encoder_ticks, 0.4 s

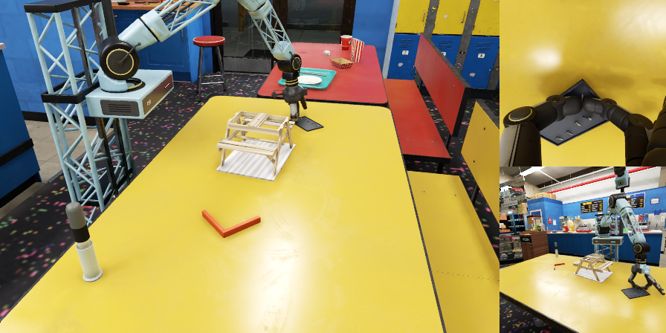R joints -29 55 7 91 -23 27 -32, 705 416 9, 16 2 -99, 8 100 3, 0, tips 0 -13 158, 30 125 157, 0 10 161, -30 124 157. Torso joints 509. Base. Camera 729 -1325 729, -13 86 -49, 99 14 -1
1715,2677,2133,3084,1783,2355,1681,0,0,-13,158,30,125,157,0,10,161,-30,124,157,509,0,0,2048

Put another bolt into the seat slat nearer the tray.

1718,2668,2136,3086,1785,2363,1678,0,0,-12,157,30,120,161,0,9,159,-30,121,160,509,0,0,2048
